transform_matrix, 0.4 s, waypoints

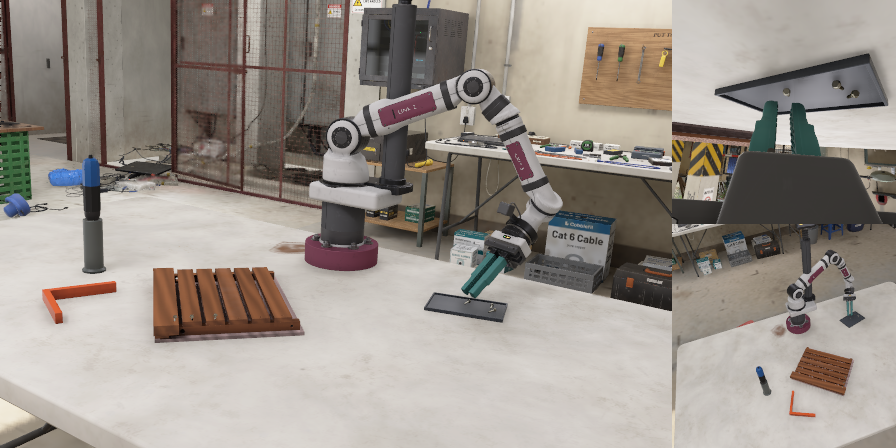R 72 356 30, 71 -29 -64, 38 93 0, 11. Camera 1323 849 468, -81 -53 -24, -56 83 5
matrix: -0.595 0.380 0.708 0.072 0.243 0.925 -0.291 0.356 -0.766 -0.001 -0.643 0.030; gripper: 0.011

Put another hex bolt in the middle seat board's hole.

matrix: -0.612 0.306 0.729 0.073 0.196 0.952 -0.235 0.355 -0.766 -0.001 -0.643 0.019
